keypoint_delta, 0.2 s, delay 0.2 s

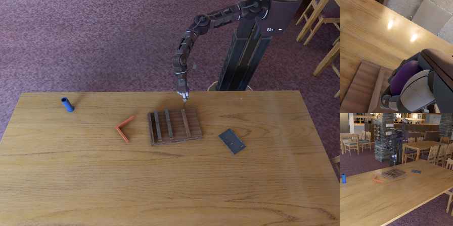R 114 972 722, 25 97 -2, -7 0 -100, 19, tips 13 23 104, 19 53 105, 6 57 104, -9 36 47, -18 35 43. Base. Camera 1180, 1 85 52, 100 -2 0

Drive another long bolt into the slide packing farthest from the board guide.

R500503500499500486501500515t500516495i500499499m499488495r500500500l500500500 B500500500
